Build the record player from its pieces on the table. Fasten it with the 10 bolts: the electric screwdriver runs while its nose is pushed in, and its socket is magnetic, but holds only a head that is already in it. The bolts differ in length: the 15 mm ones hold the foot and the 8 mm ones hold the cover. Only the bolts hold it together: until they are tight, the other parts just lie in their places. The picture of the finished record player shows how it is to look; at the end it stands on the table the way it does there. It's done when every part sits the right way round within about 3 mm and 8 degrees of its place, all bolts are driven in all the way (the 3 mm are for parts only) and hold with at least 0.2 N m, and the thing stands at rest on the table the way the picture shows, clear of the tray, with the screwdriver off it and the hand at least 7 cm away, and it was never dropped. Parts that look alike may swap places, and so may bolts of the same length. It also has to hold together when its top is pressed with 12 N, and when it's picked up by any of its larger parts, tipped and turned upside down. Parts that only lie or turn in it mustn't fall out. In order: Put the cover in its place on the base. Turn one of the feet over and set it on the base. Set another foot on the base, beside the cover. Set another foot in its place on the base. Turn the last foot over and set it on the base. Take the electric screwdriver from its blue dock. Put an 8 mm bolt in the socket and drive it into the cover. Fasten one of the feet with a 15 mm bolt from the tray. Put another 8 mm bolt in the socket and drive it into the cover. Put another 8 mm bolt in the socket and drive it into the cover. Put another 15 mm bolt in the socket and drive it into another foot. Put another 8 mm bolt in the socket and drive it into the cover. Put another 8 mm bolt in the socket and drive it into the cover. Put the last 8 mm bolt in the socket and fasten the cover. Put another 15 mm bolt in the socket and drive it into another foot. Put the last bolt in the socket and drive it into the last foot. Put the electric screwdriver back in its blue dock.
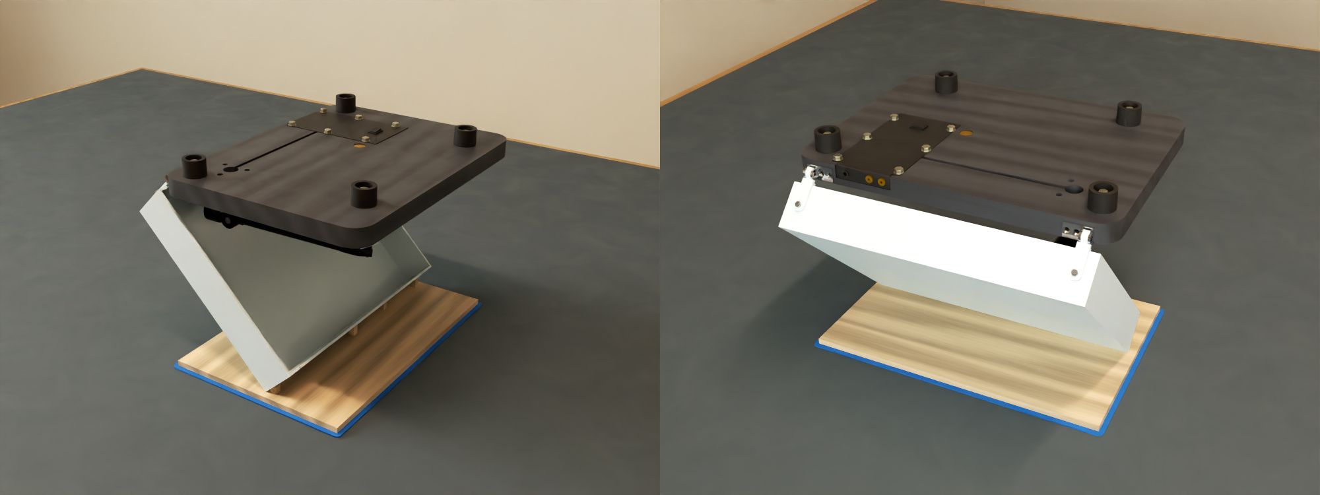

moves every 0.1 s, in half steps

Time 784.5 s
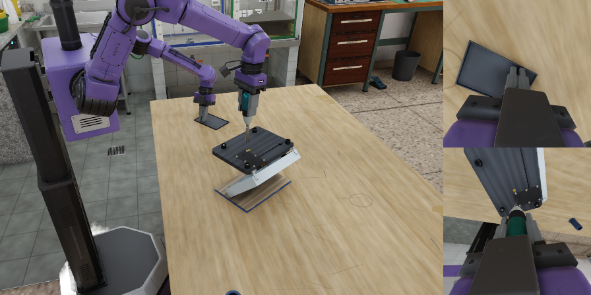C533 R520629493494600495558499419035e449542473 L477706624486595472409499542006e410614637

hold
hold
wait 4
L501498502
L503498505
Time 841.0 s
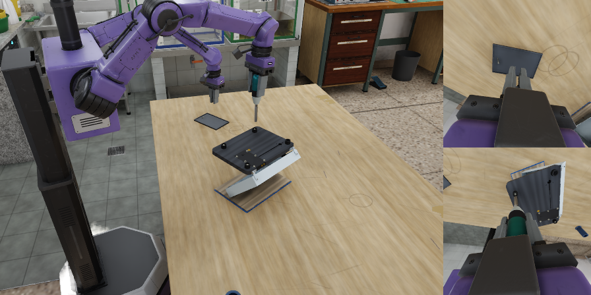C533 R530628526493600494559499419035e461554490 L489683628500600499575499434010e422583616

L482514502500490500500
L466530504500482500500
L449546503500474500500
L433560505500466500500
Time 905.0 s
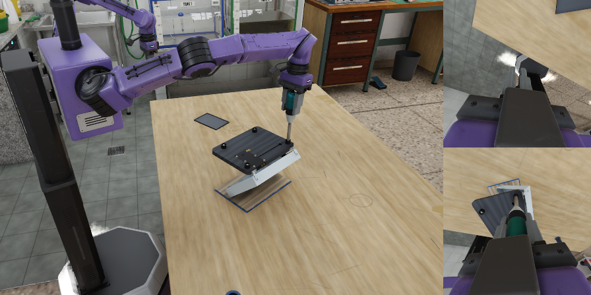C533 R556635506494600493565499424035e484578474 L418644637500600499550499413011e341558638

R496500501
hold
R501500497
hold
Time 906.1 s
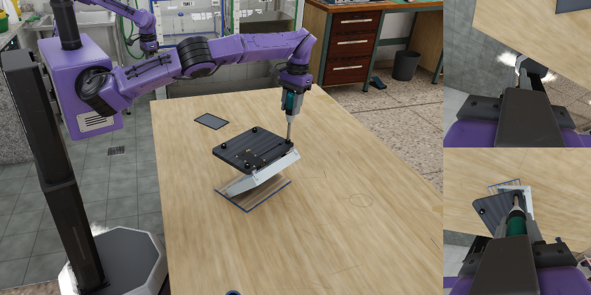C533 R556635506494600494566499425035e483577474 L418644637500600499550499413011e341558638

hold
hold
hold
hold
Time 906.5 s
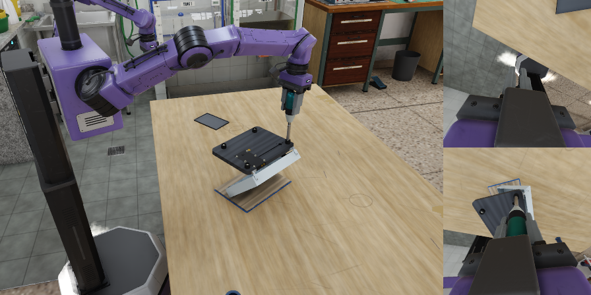C533 R556635506495600494565499424035e481573479 L418645637500600499550499413011e341559638

hold
hold
hold
hold
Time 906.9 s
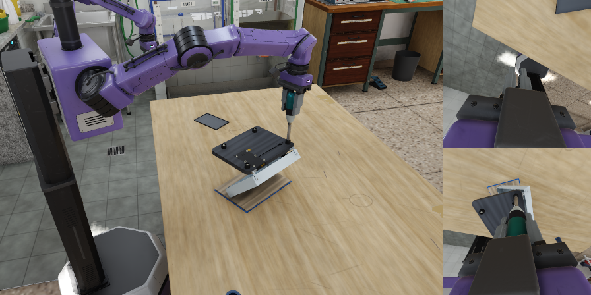C533 R556635505495600494565499424035e481573479 L418644637500600499550499413011e341559638

hold
R499500498
hold
R501500497
R502500499
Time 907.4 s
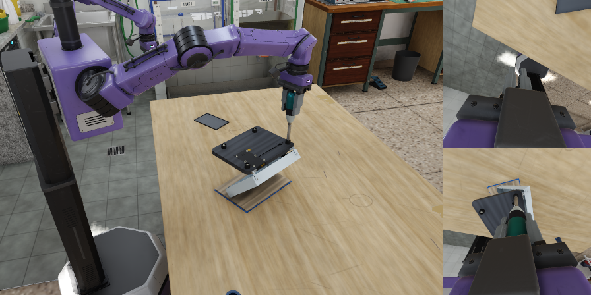C533 R556635505495600494565499424035e481573478 L418644637500600499550499413011e341559638

R503500501
hold
R501500504
R498500504
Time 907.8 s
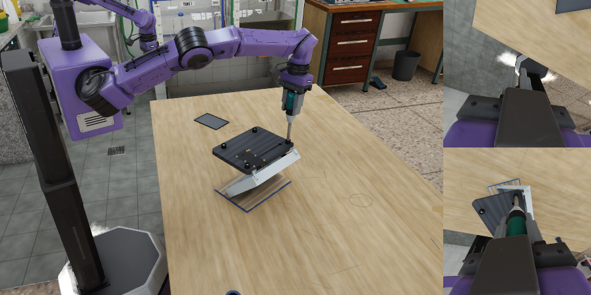C533 R556635505494600494565500424035e482573479 L418644637500600499550499413011e341559638

R497500502
R496500501
R496500498
R499500496
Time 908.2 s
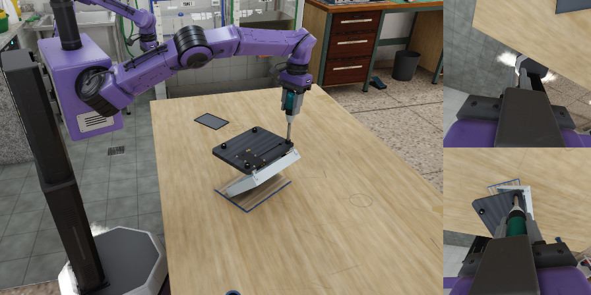C533 R556635505495600494565499424035e481572479 L418644637500600499550499413011e341559638

R501500494
R505500497
R504500499
R504500502
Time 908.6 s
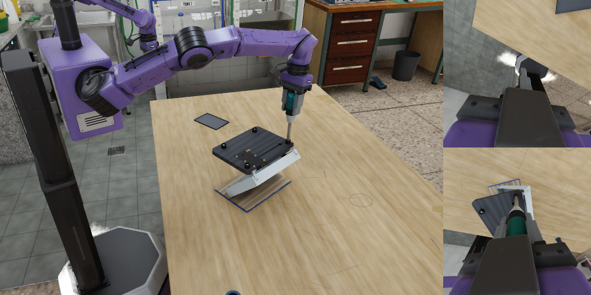C533 R556635505494600495565500424035e482573479 L418644637500600499550499413011e341559638

R501500504
R499500503
R498498501
hold
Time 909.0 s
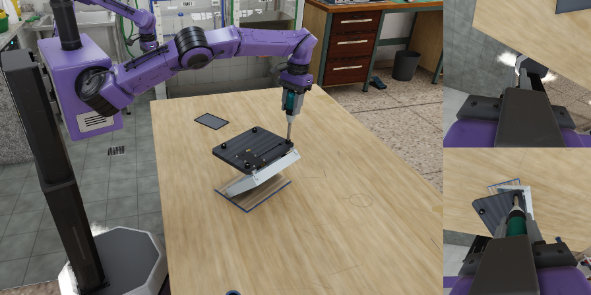C533 R556635505494600494565499424035e482573479 L418644637500600499550499413011e341559638

hold
hold
hold
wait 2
Re490484531
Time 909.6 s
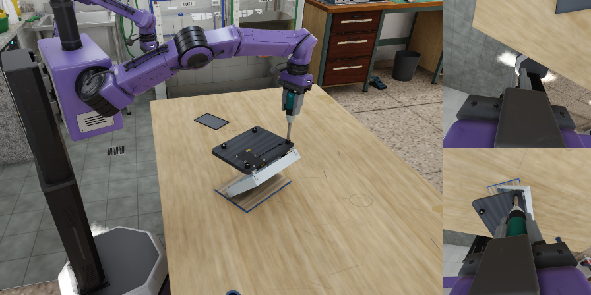C533 R556635505494600494565499424035e482573479 L418644637500600499550499413011e341559638

hold
hold
hold
hold
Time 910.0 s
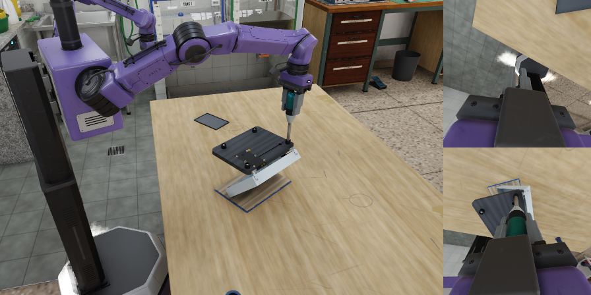C533 R556635505494600494565499424035e480571483 L418644637500600499550499413011e341559638

hold
hold
hold
R500502500
R500504500
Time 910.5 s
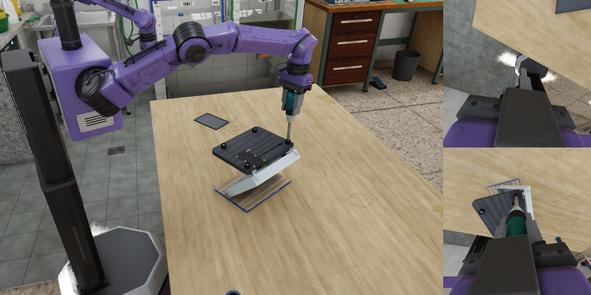C533 R556635505494600494565499424035e480571483 L418644637500600499550499413011e341559638

R499508498
R499510498
hold
R500508500
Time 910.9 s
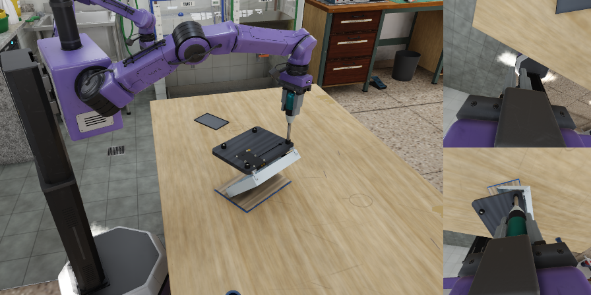C533 R556636505495600494565499424035e480571483 L418644637500600499550499413011e341559638

R500508500
R500508500
R500508500
R500510500
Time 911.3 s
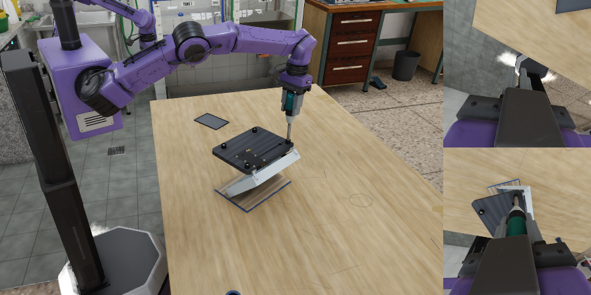C533 R556636505495600494565499424035e480571483 L418644637500600499550499413011e341559638

hold
hold
hold
hold
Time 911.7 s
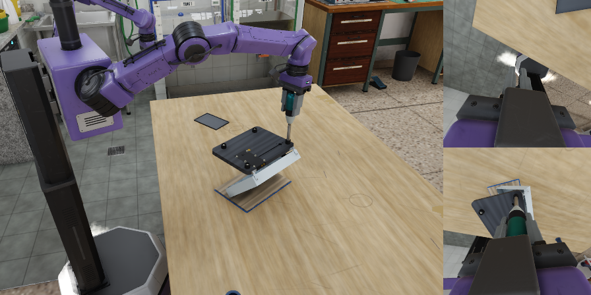C533 R556636505495600494565499424035e480571483 L418644637500600499550499413011e341559638

R500510500
hold
hold
hold
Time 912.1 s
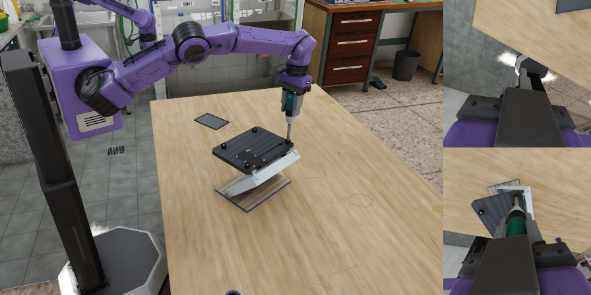C533 R556636505495600494565499424035e480571483 L417644637500600499550499413011e341559638

hold
R500510500
hold
hold
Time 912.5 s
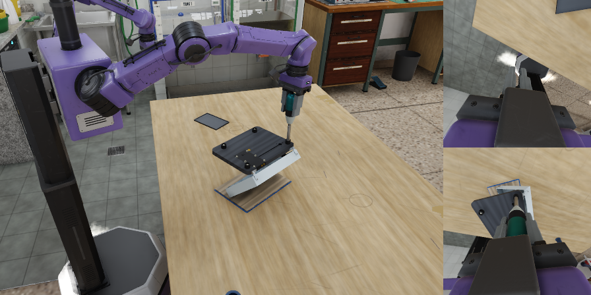C533 R556636505495600494565499424035e480571483 L418644637500600499550499413011e341559638

hold
hold
R500510500
hold
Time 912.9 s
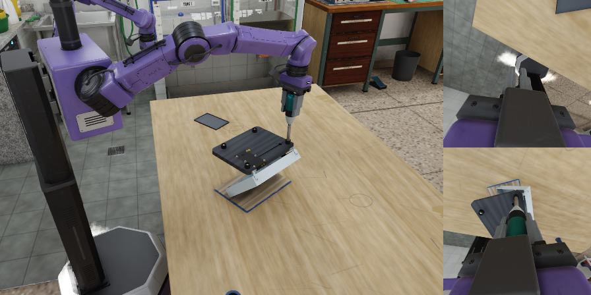C533 R556636505495600494565499424035e480571483 L418644637500600499550499413011e341559638

hold
R500510500
hold
hold
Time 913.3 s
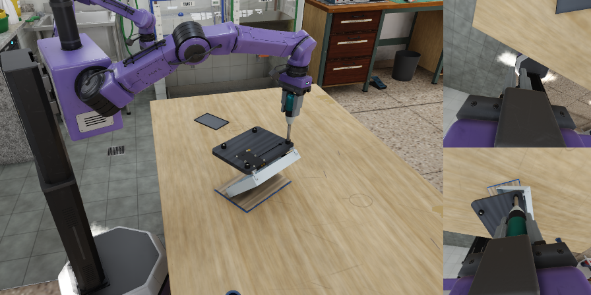C533 R556637505495600494565499424035e480571483 L417644637500600499550499413011e341559638

R500510500
hold
hold
R500510500
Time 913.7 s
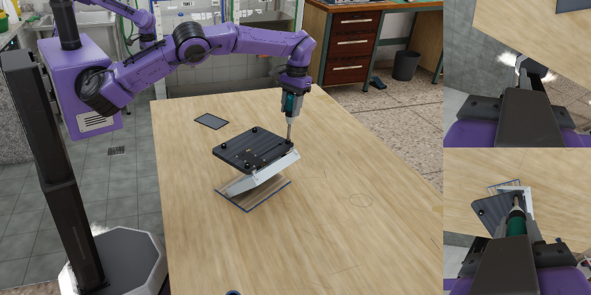C533 R556637505495600494565499424035e480571483 L417644637500600499550499413011e341559638

hold
hold
R500510500
hold
